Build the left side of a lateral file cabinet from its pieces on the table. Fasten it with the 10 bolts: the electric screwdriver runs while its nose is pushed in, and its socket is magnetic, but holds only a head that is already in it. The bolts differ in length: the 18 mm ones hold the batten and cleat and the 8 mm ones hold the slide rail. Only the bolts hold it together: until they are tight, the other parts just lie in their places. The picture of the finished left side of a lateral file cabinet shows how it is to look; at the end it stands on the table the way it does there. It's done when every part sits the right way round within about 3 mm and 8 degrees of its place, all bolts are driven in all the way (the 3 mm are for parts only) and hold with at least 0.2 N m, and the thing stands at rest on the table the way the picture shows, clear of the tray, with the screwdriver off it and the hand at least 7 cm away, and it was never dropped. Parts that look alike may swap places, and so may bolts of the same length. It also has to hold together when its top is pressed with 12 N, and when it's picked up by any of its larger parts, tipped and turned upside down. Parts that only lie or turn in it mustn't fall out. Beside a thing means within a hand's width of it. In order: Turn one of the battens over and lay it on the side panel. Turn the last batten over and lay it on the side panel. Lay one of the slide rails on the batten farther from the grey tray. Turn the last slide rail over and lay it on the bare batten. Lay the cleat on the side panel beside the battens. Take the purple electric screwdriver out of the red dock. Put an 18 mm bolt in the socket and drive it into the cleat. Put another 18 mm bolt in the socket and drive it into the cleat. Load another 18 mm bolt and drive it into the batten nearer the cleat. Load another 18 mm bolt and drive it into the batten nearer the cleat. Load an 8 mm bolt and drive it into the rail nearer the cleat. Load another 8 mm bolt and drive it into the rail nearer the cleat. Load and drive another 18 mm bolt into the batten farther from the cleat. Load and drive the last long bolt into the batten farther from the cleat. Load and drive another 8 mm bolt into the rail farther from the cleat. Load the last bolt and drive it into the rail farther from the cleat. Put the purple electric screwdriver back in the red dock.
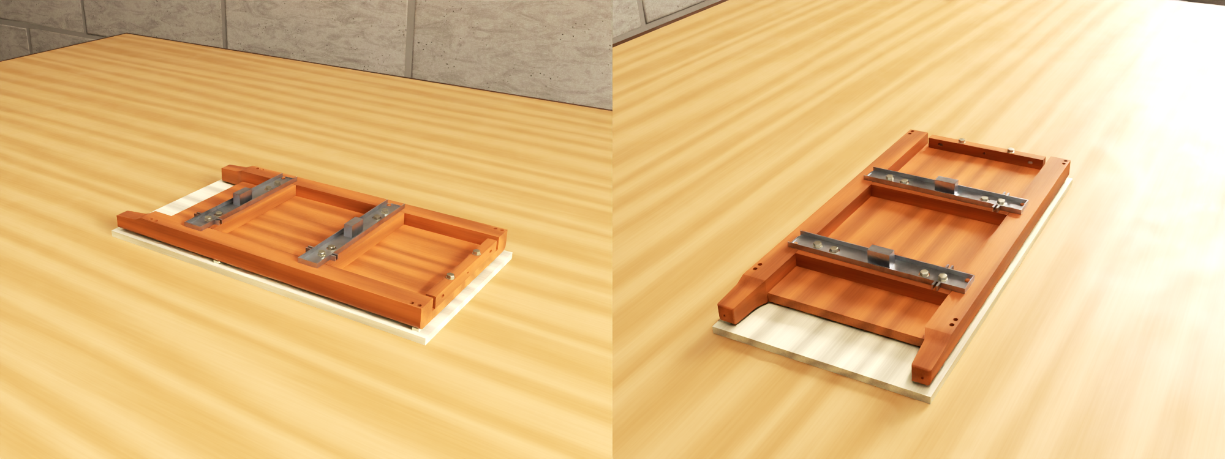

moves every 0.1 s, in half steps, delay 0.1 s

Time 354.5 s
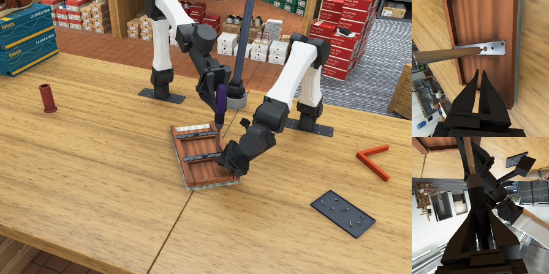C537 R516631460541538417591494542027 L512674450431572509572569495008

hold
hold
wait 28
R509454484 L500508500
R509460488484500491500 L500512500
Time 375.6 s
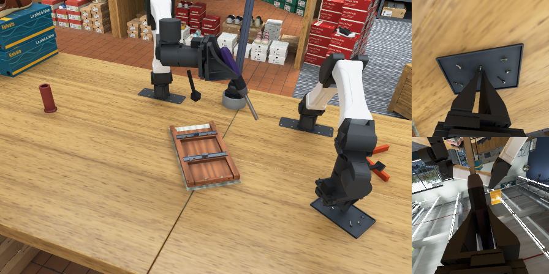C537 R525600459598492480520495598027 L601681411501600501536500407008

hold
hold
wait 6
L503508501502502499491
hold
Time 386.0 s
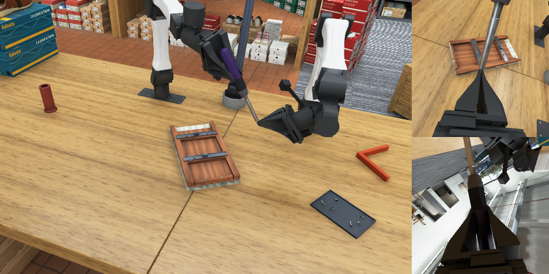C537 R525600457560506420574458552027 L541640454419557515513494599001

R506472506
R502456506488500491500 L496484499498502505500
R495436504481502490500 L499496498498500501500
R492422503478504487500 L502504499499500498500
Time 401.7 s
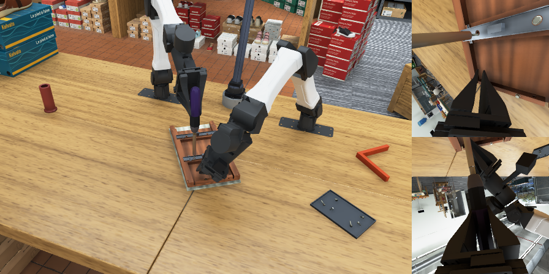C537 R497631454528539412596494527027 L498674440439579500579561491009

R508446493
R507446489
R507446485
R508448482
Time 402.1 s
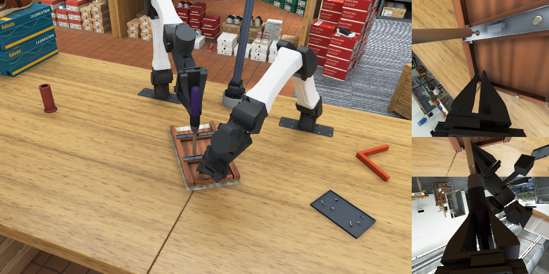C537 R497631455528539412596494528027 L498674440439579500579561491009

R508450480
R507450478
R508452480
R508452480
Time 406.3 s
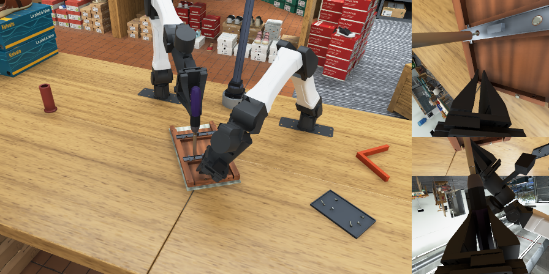C537 R497631454528538412596494528027 L498674440439579500579561491009

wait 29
R507456483
R506448487
R508444493
R504444494
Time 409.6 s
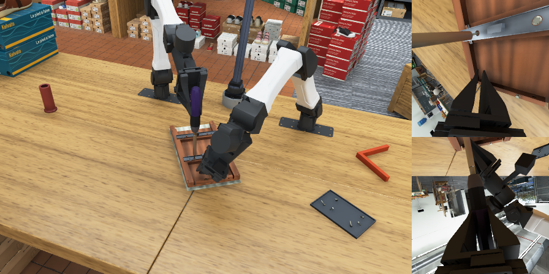C537 R497631455528538412596494528027 L498674440439579500579561491009

hold
R506440487
R507442483
R509444484
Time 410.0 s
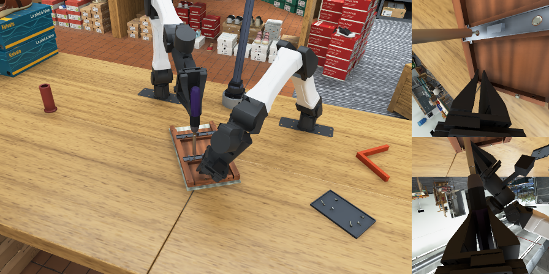C537 R497631455528538412596494527027 L498674440439579500579561491009

R510446481
R508448480
R510448480
hold
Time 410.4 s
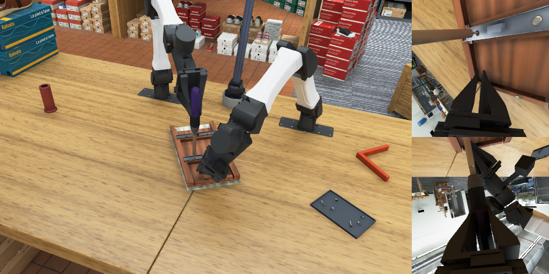C537 R497632455528539412596494527027 L498674440439579500579561491009

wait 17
R508446482 L500506500
R507450483 L500510500
R504470488485500495500 L502512499
R503500497497498499500 L502516499
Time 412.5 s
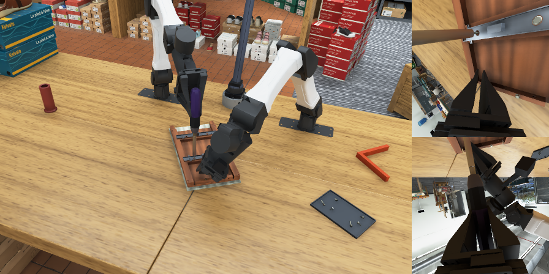C537 R497632455527539412596494527027 L498674440439579500579561491009

R496524506508500504500 L501518504501500497500
R495552521518498508500 L505520502502500495500
R484580533530500513500 L510522503502500493500
R481610549540500516500 L508526506501500491500
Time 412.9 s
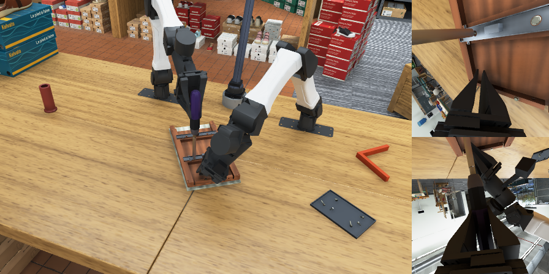C537 R497634455528540413596494528027 L499676439439579500579561491009

R477628559547500519500 L513532506502500489500
R471642568552500522500 L519538506503498486500
R472646571555498523500 L524546508505498483500
L529552509506498481500
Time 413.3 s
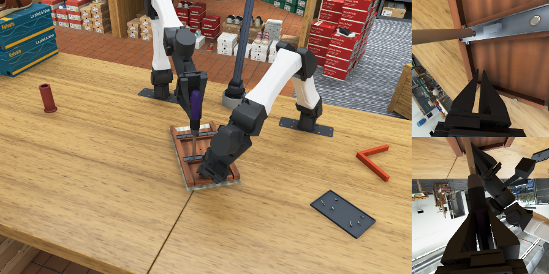C537 R497635455527541413596494528027 L498676440440580500580560491009

R472644570 L528554513
L528556513
R470646570
hold
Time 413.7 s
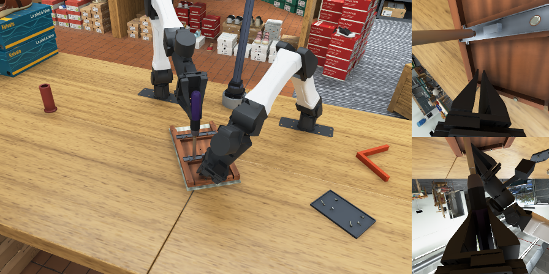C537 R497636455528541413596495529027 L499676439440580499580560491009

hold
R470646570
hold
R470646570557502522500
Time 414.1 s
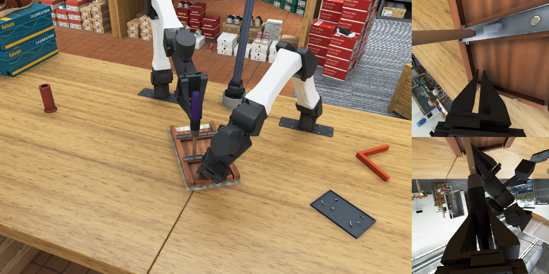C537 R498636455528540413596495529027 L499676439440580499580560491009

R470646570
hold
hold
hold
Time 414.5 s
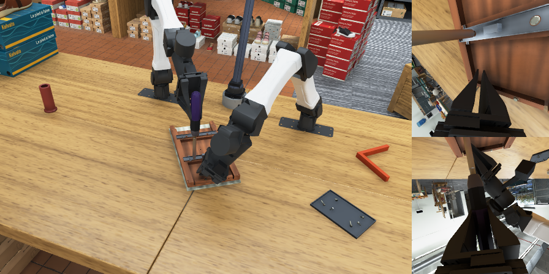C537 R497636455528541413596495529027 L499676439440580499580560491009

hold
R470646570
hold
R471648572
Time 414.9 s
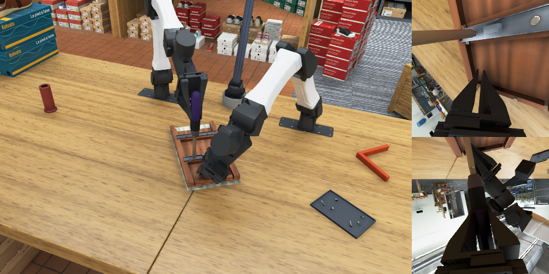C537 R497636455528541413596495529027 L499676439440580499580560491009

hold
hold
hold
hold
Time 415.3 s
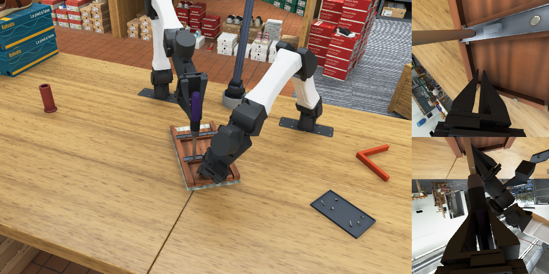C537 R497636455528540413596495529027 L499676439440580499580560491009

hold
R471648572
hold
R468648571
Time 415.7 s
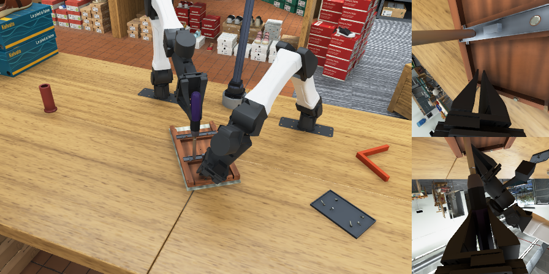C537 R498636455528540413596495529027 L499676439440580499580560491009

hold
hold
hold
hold
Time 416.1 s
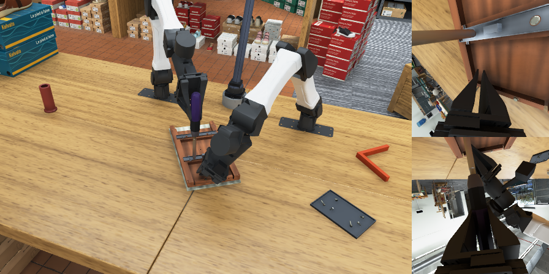C537 R497637455528541413596495529027 L499676439440580499580560491009

hold
R470648570
hold
hold
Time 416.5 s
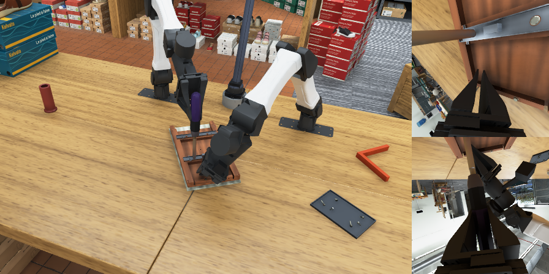C537 R497637455528541413596495529027 L499676439440580499580560491009

R471646572
hold
hold
hold
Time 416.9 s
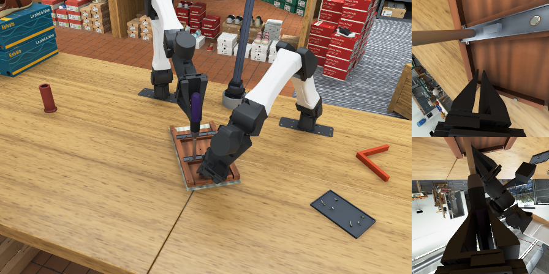C537 R497637455528541413596495529027 L499676439440580499580560491009

hold
hold
R470648570
hold
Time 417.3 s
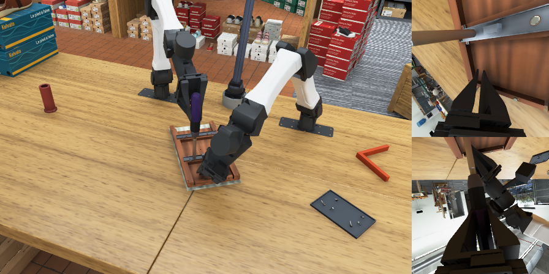C537 R497637455528541413596495529027 L499676439440580499580560491009

R471646572
hold
hold
R469648573
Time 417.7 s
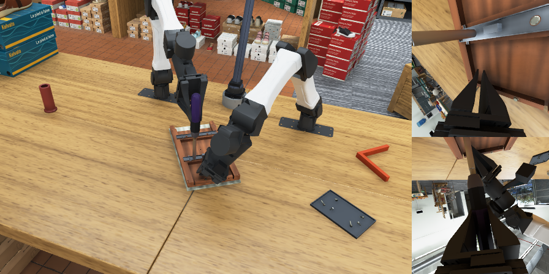C537 R498637455528541413596495529027 L499676439440580499580560491009

hold
hold
R471644572
R470640570554502521500
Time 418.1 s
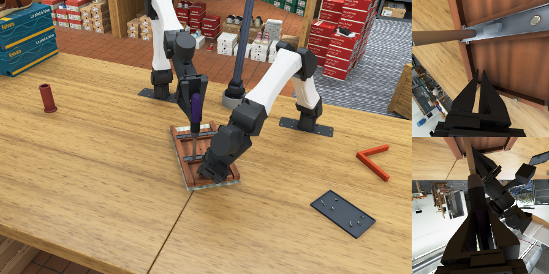C537 R498637455528541413596495529027 L499676439440580499580560491009

hold
R472640570
R472642570554502521500
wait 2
R469640568
R474618558547502517500
R484576538532502512500
R490542520519502506500
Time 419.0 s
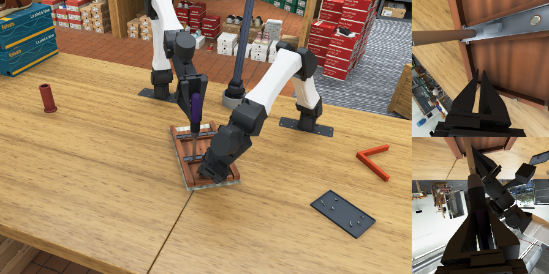C537 R497637455529540413596495529027 L499676439440580499580560491009

R494514506507502502500
R499500504503502501500
R496500501
R493522511510502503500
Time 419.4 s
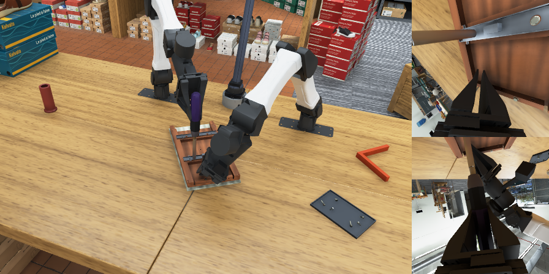C537 R498636455528539412596495529027 L499676439440580499580560491009

R490562527524502508500
R481600543537502514500
R472636563552500520500
R471652574557500522500
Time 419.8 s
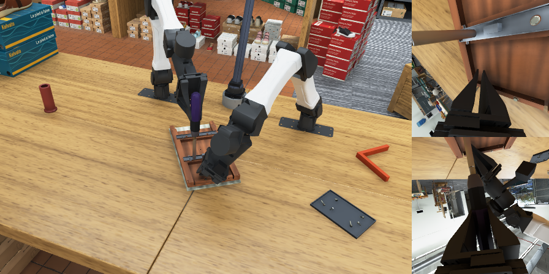C537 R497637455528540413596495528027 L499676439440580499579560491009

R469652575557500522500
R469650575557502522500
R469648575
R466646572
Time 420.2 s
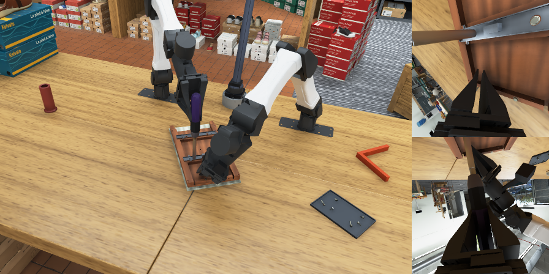C537 R498637455528541413596495529027 L499676439440580499579560491009

R470642570554502521500
R469640568
R472640570554502521500
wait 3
R473624561547502519500
R481586541534502513500
R488548521520502508500
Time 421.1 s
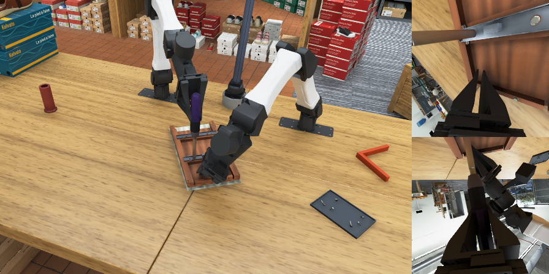C537 R497637455528540413596495529027 L499676439440580499579560491009

R496510506505502502500
R499470490490502495500
R504436482478502491500
R508402474467502486500
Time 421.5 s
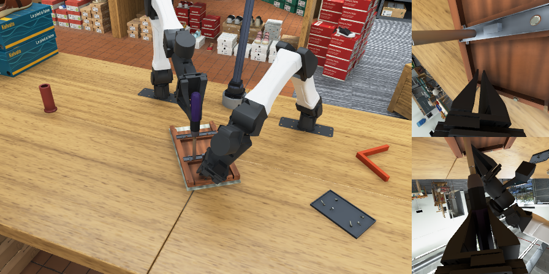C537 R497635455528539412596495529027 L499676439440580499579560491009

R509372467457502481500
R515344465450500480500
R514324463443500478500
R514310463443502476500
R515310465448502478500
R510318469455500482500
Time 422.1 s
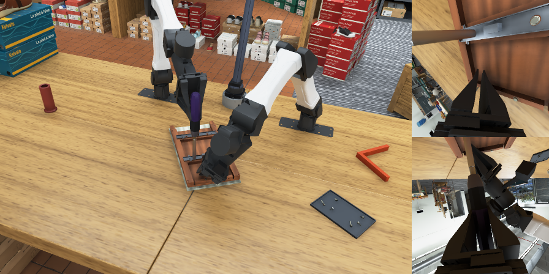C537 R497634454528538412596494528027 L499676439440580499579560491009

R505362485471500489500
R505410502485500495500
R498438507495500498500
R499444504493500498500
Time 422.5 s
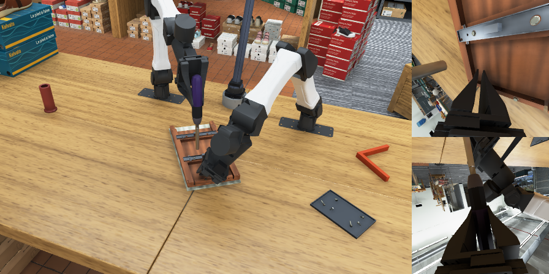C537 R498621452529532410596494528027 L499676439440580499579560491009

hold
R505436490481500494500
R504436488480500492500
hold
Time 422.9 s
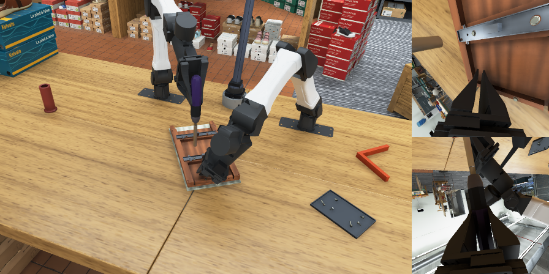C537 R498622454528539412596494528027 L499676439440580499579560491009

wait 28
L527554511
L520538508503500486500
L509514501502500495500
L511482494498502494500
R506436487 L519448487494504494500
R519426483476492487500 L545446467485510488500
R534412475472484480500 L575464450475516483500
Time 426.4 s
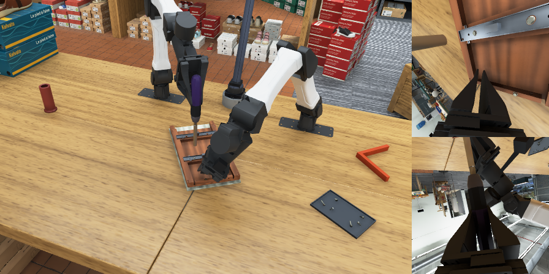C537 R498622454528539412596494528027 L500672439441581500580559490009

R552396468465472472500 L595486440472522480500
R562386465459464468500 L601502445473524478500
R564380471456458467500 L605506450475528477500
R562378482455454469500 L605508454479528476500
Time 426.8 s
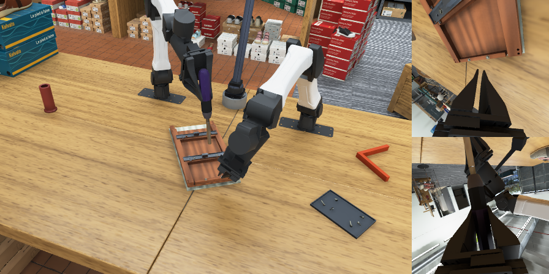C537 R506615450546526415589485544027 L517670429452588494585544470009

R554378496454452472500 L608508457482530474500
R548378508453452476500 L609508459484530474500
R541384519453452481500 L611512465488532472500
R533392526452452485500 L613514470492532473500
